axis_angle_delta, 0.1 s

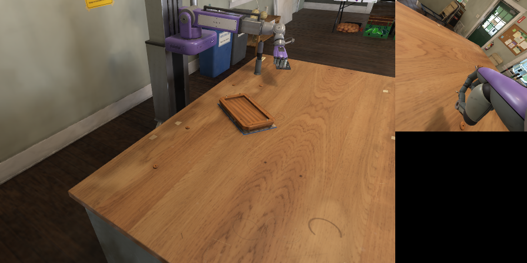R 697 -9 103, 1 -10 -100, 56 -82 9, 0, tips 18 43 102, 20 54 103, 7 33 70, -8 29 64, -17 31 57. Base. Camera 1133 -1475 698, -47 67 -58, 82 57 -2

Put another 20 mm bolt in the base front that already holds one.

position: 1.1 -5.3 -0.1; rotation: -0.60 0.37 0.71 7.1; thumb: 0.1 0.4 -0.2; index: 0.1 -0.4 -0.2; middle: 0.0 0.0 0.0; ring: 0.0 0.0 -0.1; little: 0.0 0.0 0.0
